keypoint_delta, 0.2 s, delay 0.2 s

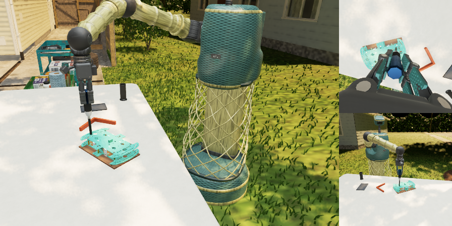R -325 367 976, 1 100 0, -35 0 94, 26. Base. Camera 599, 1 40 92, 100 -3 0

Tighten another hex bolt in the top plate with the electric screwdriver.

R492507496489500525507500476 B500500500
